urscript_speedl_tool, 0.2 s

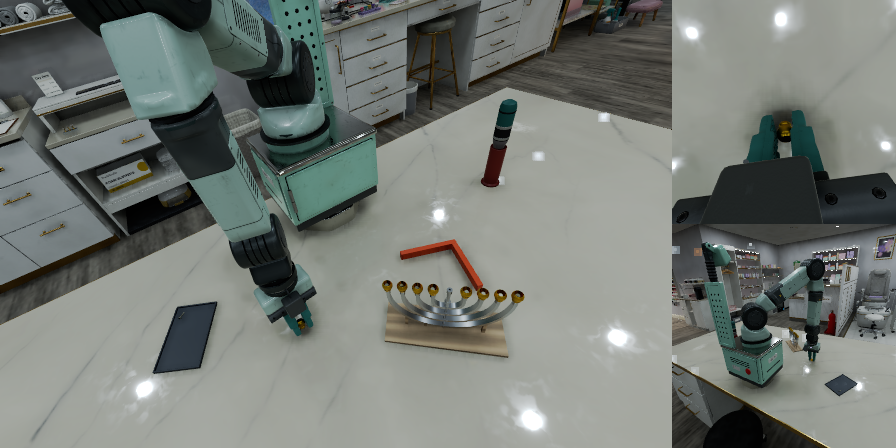R -152 544 302, 7 99 -10, -82 1 -57, 17. Camera 1330, -10 68 72, 99 15 0

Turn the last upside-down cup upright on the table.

speedl(in_tool([0.008, 0.000, 0.010, -0.01, -1.14, 0.00]), a=5)
rq_move(216)
